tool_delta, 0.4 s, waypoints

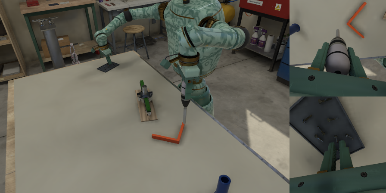R -307 747 1546, 14 99 9, -52 0 85, 9. L 128 461 675, 0 100 0, -11 0 99, 36. Base. Camera 779, -3 57 82, 100 5 0

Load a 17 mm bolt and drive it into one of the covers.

R500500504500500500501 L500500499500500500464 B500500500
